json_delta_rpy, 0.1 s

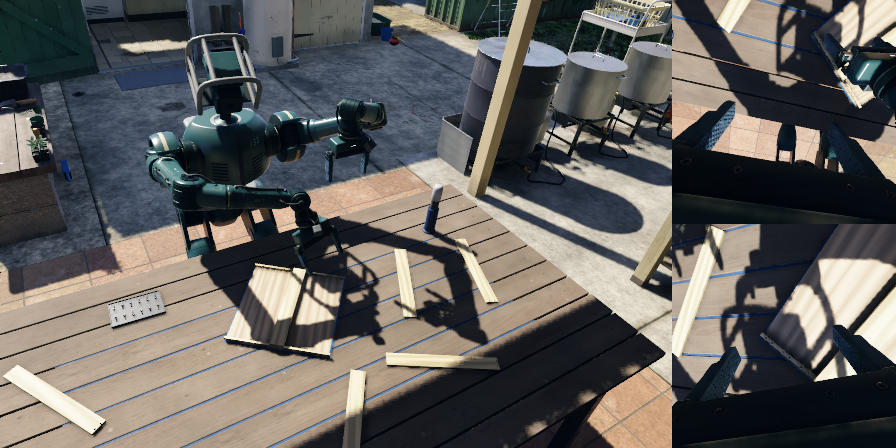R 533 115 112, 38 25 -89, 19 -96 -19, 110. L 414 244 319, 0 0 -100, 0 -100 0, 110. Base. Camera 1486 -444 1104, -67 42 -61, 49 87 6

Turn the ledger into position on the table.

{"right": {"position": {"x": -3.3, "y": -12.6, "z": 0.8}, "rotation": {"roll": -0.5, "pitch": 3.8, "yaw": -7.0}}}
